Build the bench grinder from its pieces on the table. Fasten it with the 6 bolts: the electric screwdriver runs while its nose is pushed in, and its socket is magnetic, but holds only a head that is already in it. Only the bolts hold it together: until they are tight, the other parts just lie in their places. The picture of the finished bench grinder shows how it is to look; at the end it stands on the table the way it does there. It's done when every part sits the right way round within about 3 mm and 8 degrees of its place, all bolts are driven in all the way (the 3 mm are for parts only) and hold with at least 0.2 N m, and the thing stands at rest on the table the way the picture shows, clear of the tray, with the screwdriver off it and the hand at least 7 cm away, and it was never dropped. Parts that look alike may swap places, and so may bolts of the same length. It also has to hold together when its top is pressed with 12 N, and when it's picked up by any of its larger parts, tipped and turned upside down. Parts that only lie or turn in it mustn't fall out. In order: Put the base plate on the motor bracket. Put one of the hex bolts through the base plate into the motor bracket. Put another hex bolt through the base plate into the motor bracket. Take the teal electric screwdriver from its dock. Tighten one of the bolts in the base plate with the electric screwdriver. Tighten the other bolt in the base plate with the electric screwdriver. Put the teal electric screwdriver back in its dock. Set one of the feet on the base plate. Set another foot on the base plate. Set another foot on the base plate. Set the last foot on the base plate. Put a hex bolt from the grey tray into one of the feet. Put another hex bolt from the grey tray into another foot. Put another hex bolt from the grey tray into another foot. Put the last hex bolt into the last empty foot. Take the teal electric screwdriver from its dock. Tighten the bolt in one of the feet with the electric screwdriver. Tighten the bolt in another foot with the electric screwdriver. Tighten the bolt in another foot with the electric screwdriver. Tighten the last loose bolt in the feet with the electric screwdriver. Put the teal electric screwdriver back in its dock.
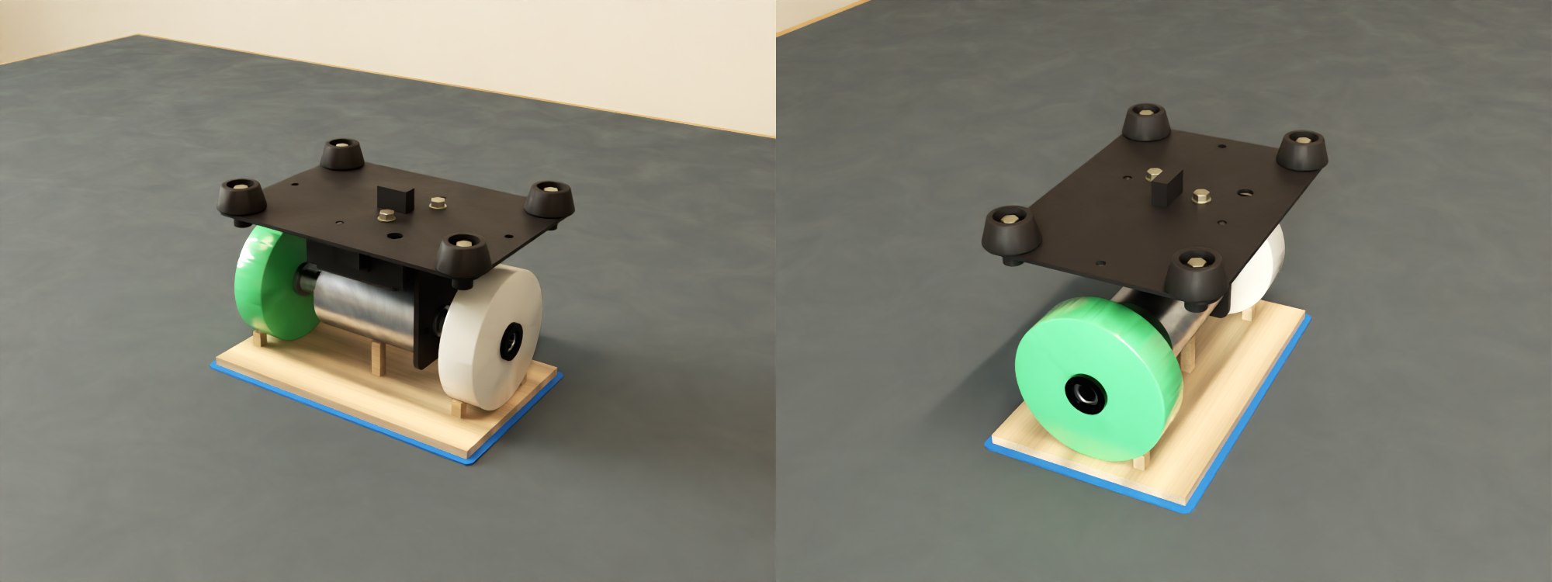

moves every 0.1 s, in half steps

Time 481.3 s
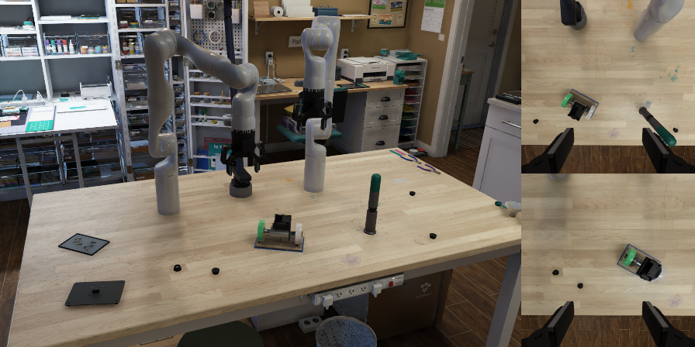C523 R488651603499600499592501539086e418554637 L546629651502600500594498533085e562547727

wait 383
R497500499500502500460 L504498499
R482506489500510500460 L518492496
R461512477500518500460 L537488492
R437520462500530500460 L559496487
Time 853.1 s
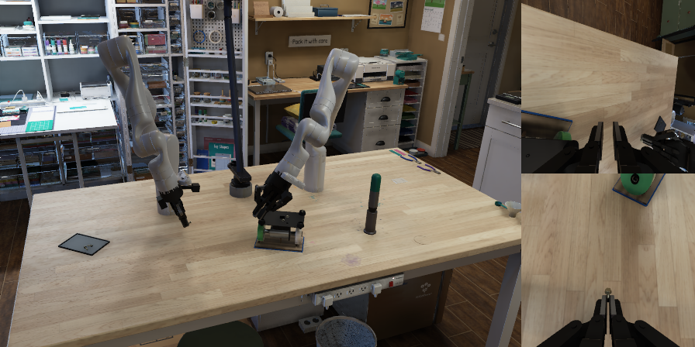C523 R440701604528595513541500409003e383559629 L498682590445580478424441474013e571572665

R608488496503502489500
R606490497505502488500
R605488493503502489500
R603486487505502488500
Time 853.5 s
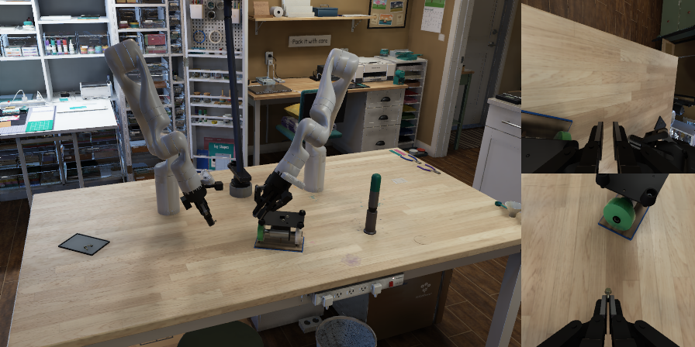C523 R462698603535592515540500408003e391561621 L499682590445580478424441474013e571572665

R597484481505500484500
R587486471506500481500
R576486461509502476500
R565482454510500474500
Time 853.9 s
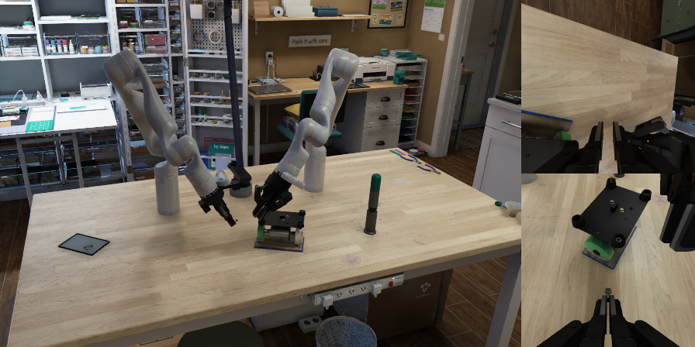C523 R480695596547586519539499408003e392568611 L498682590445580478424441474013e571572665

R555482448510500472500
R552484445510500472500e461566437
R545488450510502474500
R536490461508500480500
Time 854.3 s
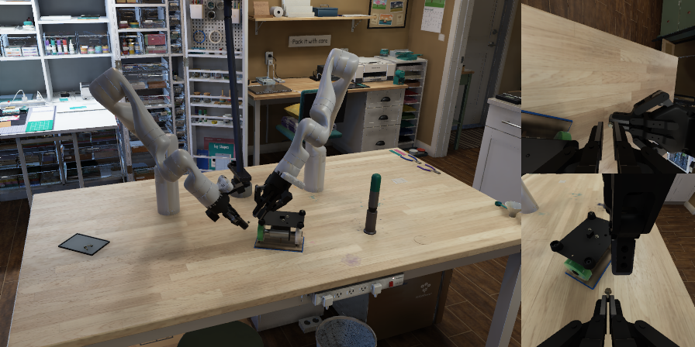C523 R490692586562574525539499408003e385581598 L499682590445580478424441474013e571572665

R522492478505500488500
hold
hold
hold
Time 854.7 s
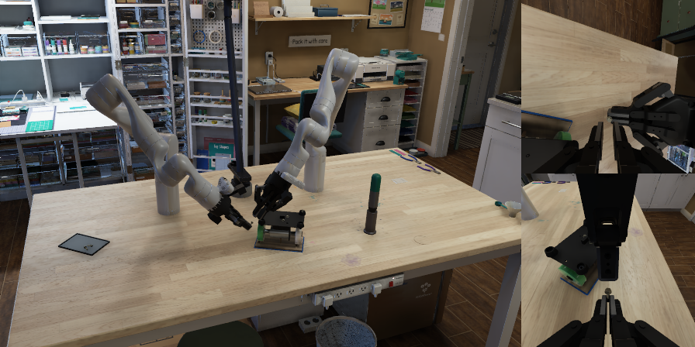C523 R492691584565571526539498408003e383585595 L498682590445580478424441474013e571572665

hold
R500500500
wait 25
L499502498
L491512497
L481522494
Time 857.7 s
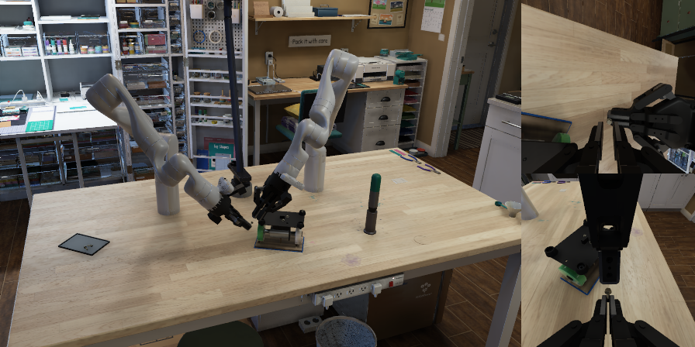C523 R492691584565572526539498408003e383585595 L497684589445580478424441474013e570572665

L480524496
L487518494500500500500
L494510496
hold
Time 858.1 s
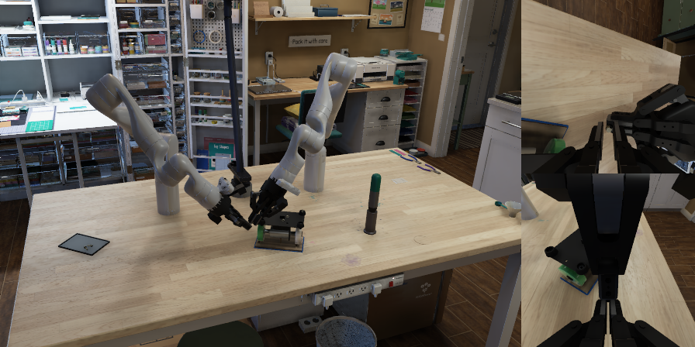C523 R492691584565572526539498408003e383585595 L495687588445580479424441473013e569575661

hold
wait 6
L500498500
hold
hold
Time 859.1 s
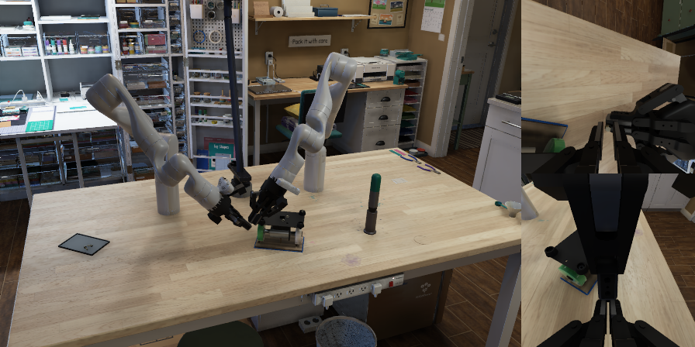C523 R492691584565572526539498408003e383585595 L495687589445580478424441474013e569575662

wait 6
L500500500500500500487
hold
hold
hold
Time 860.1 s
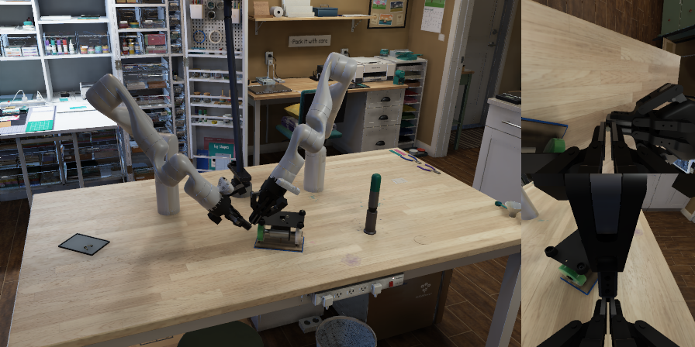C523 R492691584565572526539498408003e383585595 L495687589445580478424441474006e569575662

hold
hold
hold
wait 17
R500500500500500500514
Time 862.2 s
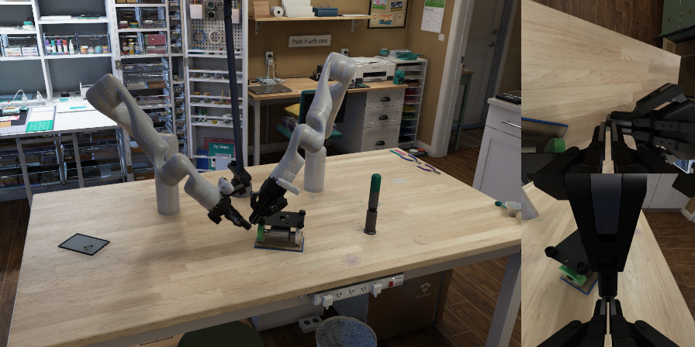C523 R492691584565572526539498408003e383585595 L495687589445580478424441474006e568575662

R500500500500500500509
hold
hold
hold
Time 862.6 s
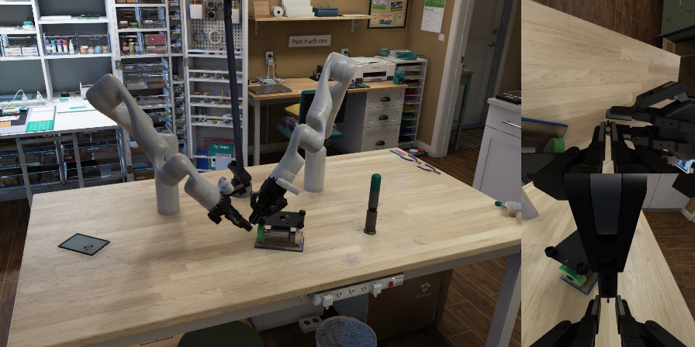C523 R492691584565572526539498408020e383585595 L495687589445580478424441474006e569575662

hold
hold
hold
R494500500 L504494501
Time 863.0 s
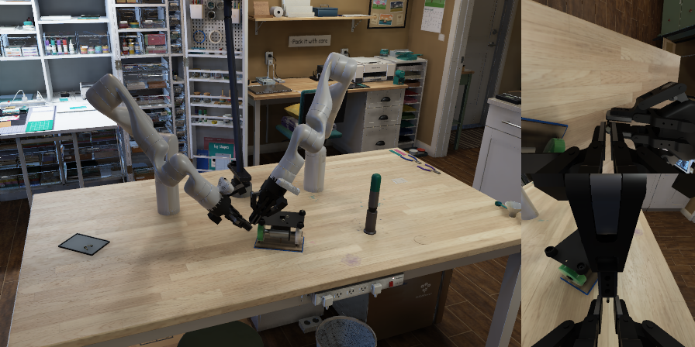C523 R492691584565572526539498408015e383585595 L495687589445580478424441474006e569575662

R474496498499500503500 L515480506
R453498505495500512500 L533472510502500493500
R441510526488500529500 L554480516508500479500
R438524548485500543500 L572492521514502466500
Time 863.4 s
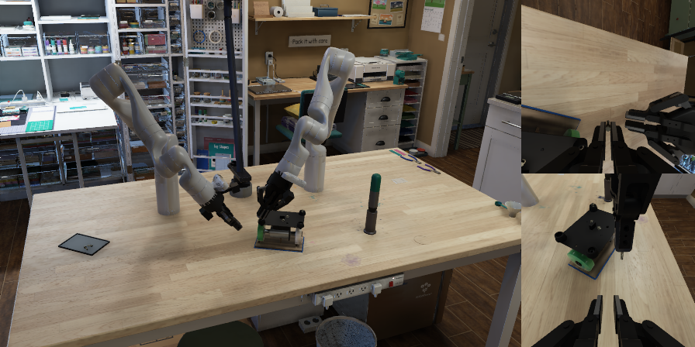C523 R482692588555581522539499408015e384578601 L503683591452586481419449472006e567570666

R433528558482502548500 L584498525518502458500
R422526551481506546500 L591502527519500454500
R409518538485508538500 L592502529518500452500
R398512523490512528496 L589502528517500455500
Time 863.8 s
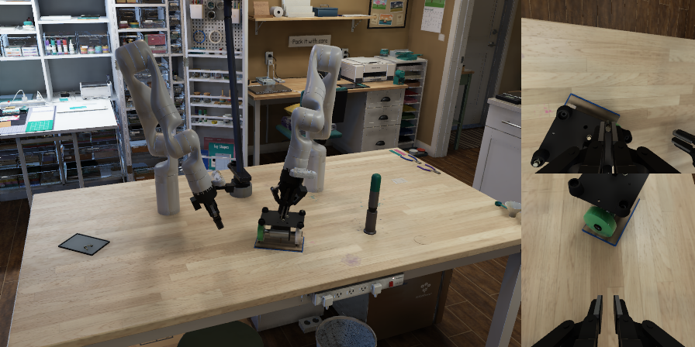C523 R465697597530595511535500406015e399561620 L521683597480598493408479468006e557568670

R391510513493516517500 L580506525514500460500
R389510507495518512500 L565512519511500469500
R385510504499518509500 L545518510507500483500
R387508503499518509500 L529516505504500492500
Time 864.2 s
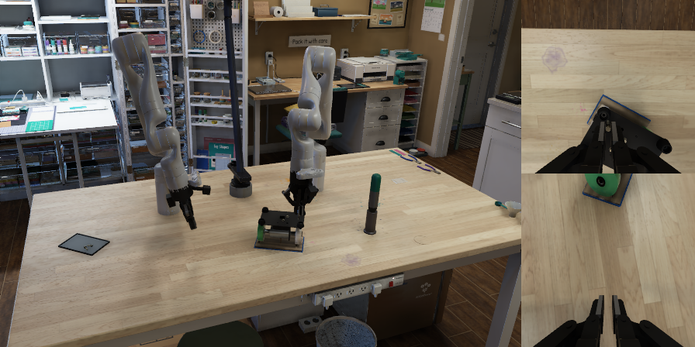C523 R441699598523597505523499403011e395556630 L534685600497600499406497466006e551568669

R389510502499518509500
R391510502499518509500 L503504501
R389510501501518508500
R389510502501518510500
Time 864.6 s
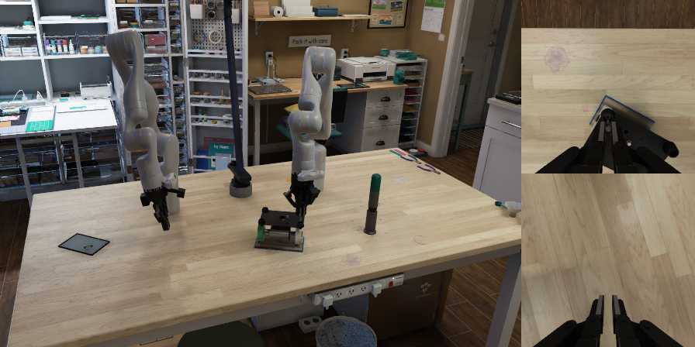C523 R418701598518598502510500400011e387555637 L534686600498600499406498467006e551569668

R387508501501518510500
R387508501499518511500
R389508501499518509500
R391508502501518508500
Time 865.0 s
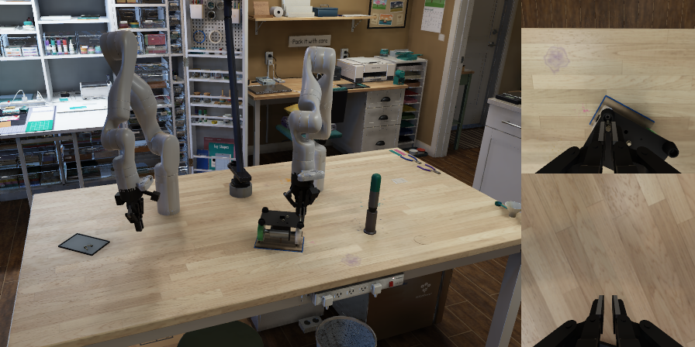C523 R394703599512599499497500400011e382555641 L534686600498600499406498467006e551569668

R389508501501518510500
R387506501501518510500
R389506502503518510500
R391506500503518510500
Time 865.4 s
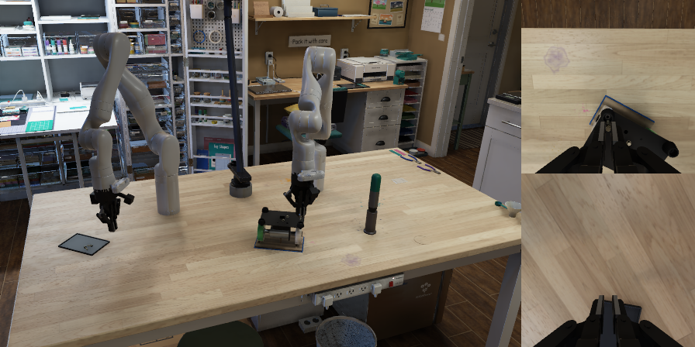C523 R370705599506600500484501401011e375556642 L534686600498600499406498467006e551569669

R391508500503518510500
R392514499501518508500
R408526501502518508500
R429536500502518506500
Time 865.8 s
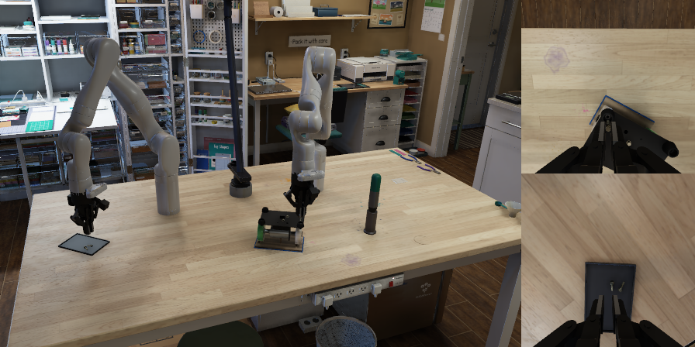C523 R349709599501600501471501404011e367560639 L534686600498600499406498467006e551569669

R462540500501514504500
R485534501501508502500
R502518499
R500504500499502503500
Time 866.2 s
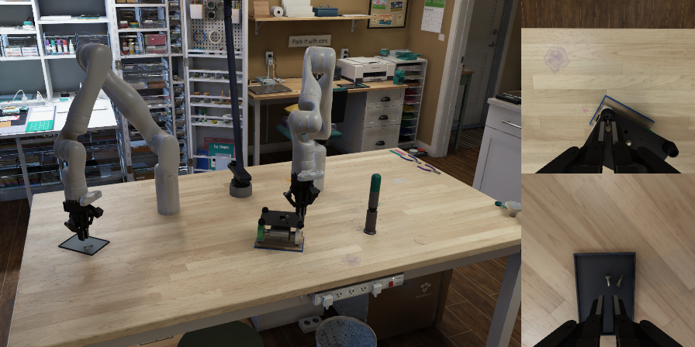C523 R345714599500600501466501406011e362564635 L534686600498600499406498467006e551569669

hold
hold
hold
R502500499
hold
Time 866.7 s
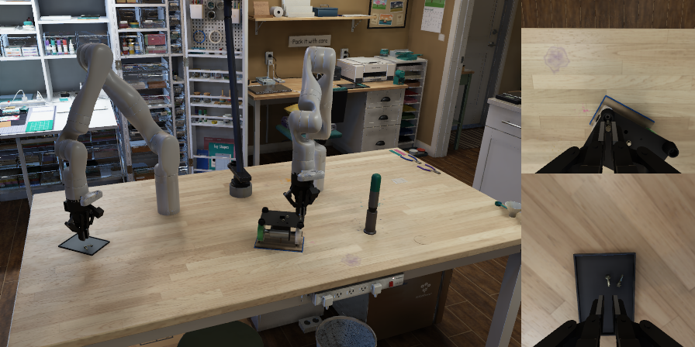C523 R346714599500600501465501406011e363564635 L534686600498600499406498467006e551569668

hold
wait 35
L500502500
L502510499
L502516499
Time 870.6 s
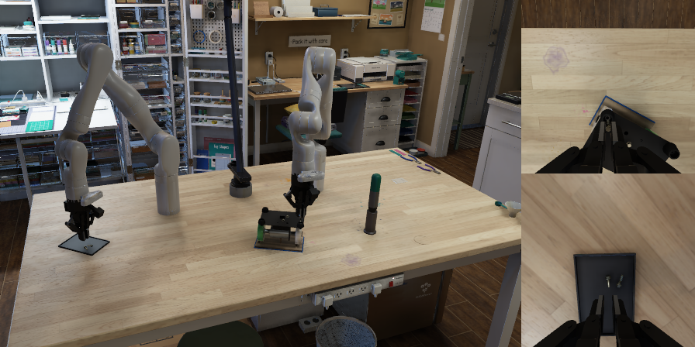C523 R346714599500600501465500406011e363564635 L534687600498600500406498467006e551569668

L503518501
L500510500
L500508500
L500506500
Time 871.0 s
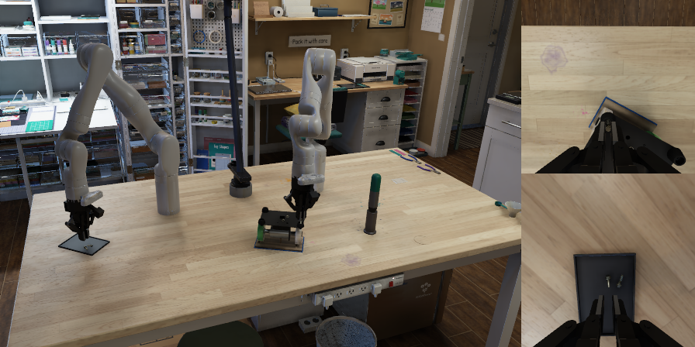C523 R346714599500600501465500406011e363564635 L535690600498600499406498467006e551570667

L501506502
hold
hold
L500504500
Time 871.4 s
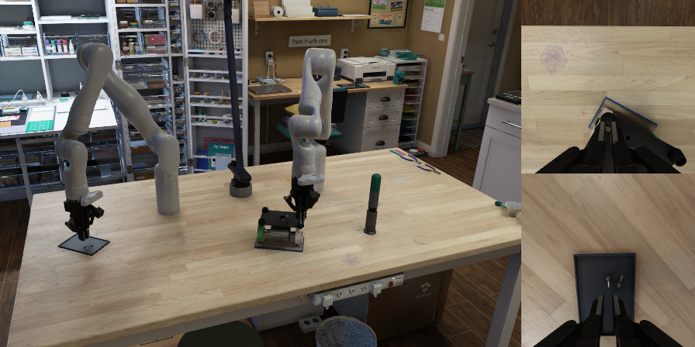C523 R346714599500600501465500406011e363564635 L535690600498600499406498467006e551570667

hold
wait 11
L500500500
L501498502
L499496503
